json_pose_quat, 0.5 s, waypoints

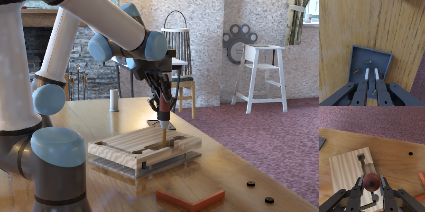R 423 -72 236, 46 9 -88, 19 -98 0, 33. L 587 407 40, -1 -1 -100, 100 10 -1, 11. Camera -56 -1439 525, 32 92 -22, 95 -32 2
{"right": {"position": [0.423, -0.072, 0.236], "rotation": [0.023, -0.966, -0.093, -0.241], "gripper": 0.033}, "left": {"position": [0.587, 0.407, 0.040], "rotation": [0.001, -0.671, -0.741, 0.006], "gripper": 0.011}}

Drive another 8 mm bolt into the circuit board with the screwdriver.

{"right": {"position": [0.423, -0.072, 0.231], "rotation": [0.024, -0.966, -0.093, -0.240], "gripper": 0.023}}
